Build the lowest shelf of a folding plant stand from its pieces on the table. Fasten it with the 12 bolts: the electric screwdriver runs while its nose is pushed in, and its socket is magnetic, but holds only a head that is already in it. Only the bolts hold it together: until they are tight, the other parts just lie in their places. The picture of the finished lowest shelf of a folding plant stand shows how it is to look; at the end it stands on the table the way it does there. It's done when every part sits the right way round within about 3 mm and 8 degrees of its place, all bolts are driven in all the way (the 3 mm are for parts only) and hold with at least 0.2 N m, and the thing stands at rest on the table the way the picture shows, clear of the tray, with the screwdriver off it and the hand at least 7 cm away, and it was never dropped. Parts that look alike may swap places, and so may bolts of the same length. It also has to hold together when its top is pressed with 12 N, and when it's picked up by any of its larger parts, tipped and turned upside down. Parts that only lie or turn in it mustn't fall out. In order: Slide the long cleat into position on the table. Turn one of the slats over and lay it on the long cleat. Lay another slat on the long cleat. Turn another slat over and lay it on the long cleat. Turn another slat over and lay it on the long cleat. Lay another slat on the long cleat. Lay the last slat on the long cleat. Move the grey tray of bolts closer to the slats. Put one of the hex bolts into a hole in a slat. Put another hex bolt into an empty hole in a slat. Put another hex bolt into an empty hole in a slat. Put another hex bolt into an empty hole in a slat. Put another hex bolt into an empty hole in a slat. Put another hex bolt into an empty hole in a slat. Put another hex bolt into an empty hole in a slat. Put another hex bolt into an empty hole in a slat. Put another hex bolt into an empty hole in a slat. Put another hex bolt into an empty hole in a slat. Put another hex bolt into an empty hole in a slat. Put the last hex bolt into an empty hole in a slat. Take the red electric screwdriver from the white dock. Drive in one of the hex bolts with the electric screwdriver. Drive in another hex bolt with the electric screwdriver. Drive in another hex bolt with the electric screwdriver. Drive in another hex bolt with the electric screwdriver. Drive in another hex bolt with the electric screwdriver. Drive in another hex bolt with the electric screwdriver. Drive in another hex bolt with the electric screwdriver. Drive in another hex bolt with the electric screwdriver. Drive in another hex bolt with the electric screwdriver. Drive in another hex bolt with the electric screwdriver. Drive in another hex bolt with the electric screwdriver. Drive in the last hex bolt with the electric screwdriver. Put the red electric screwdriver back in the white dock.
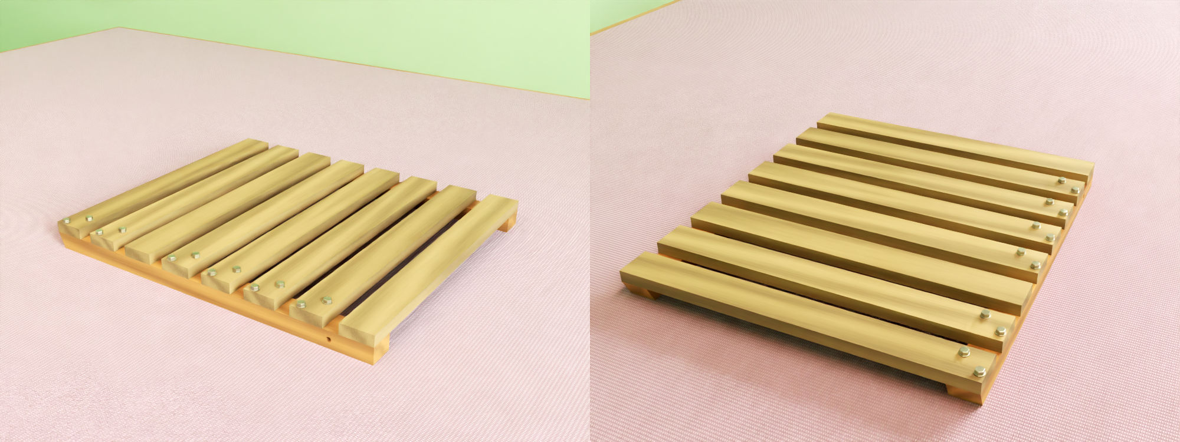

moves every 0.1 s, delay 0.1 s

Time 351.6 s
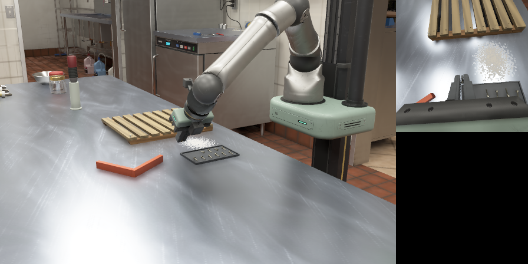C517 R486600564472579554589500546006e563507576

R476497516485500492500
R476499517485500492500
R476500516485500491500
R475500516485500491500
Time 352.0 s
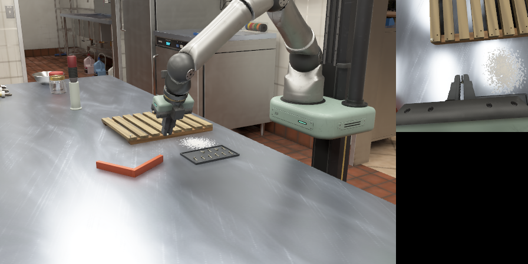C517 R476598571483592535589499546006e551498589

R475500516485500492500
R475498516485500492500
R475498516485500491500
R476499517484500491500
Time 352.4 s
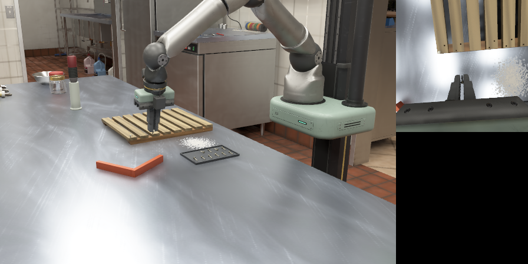C517 R465599578496599513588497547006e537496603

R477500517484500491500
R476500517485500492500e473515530
R477502515486500492500
R481502512488500493500
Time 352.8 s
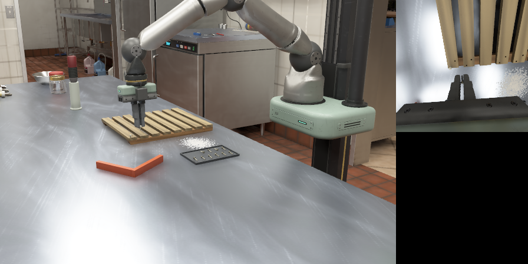C517 R454599586509599490588496547006e524501618

R486504510491501495500
R493508505495501498500
R498509501498500499500
hold
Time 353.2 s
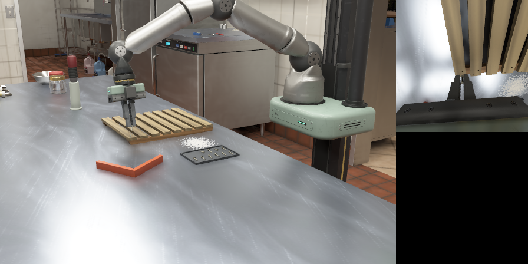C517 R448601590517596476588496547006e517508626

hold
hold
R500501500
hold
